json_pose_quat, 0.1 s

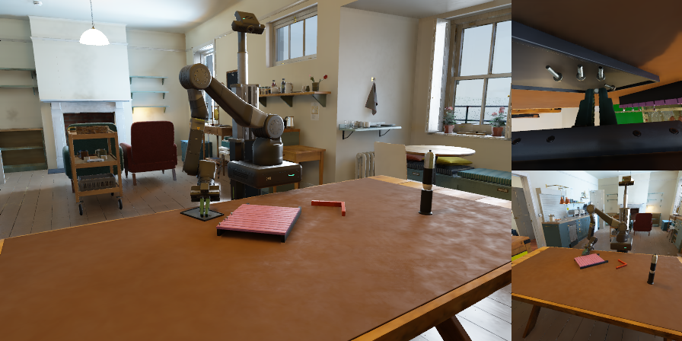R 291 -437 18, 72 -39 -58, 47 88 -1, 6. Base. Camera 1463 -921 415, -84 51 -19, 52 85 -1
{"arm": {"position": [0.291, -0.437, 0.018], "rotation": [0.445, 0.213, 0.862, -0.113], "gripper": 0.006}, "base": [0.000, 0.000, 0.000]}

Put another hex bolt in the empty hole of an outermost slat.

{"arm": {"position": [0.293, -0.435, 0.033], "rotation": [0.447, 0.193, 0.865, -0.121], "gripper": 0.000}}
